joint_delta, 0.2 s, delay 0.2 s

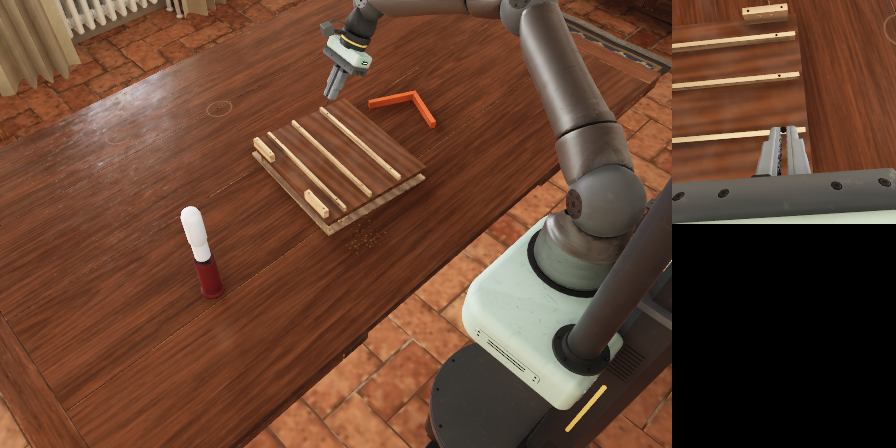R joints 34 66 50 65 -17 62 -83, 705 -14 108, 6 49 -87, 99 -11 0, 6. Torso joints 488. Base. Camera -114 730 963, 47 -43 -77, -68 -73 0

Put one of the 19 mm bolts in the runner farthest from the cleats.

R498515493507495478495494
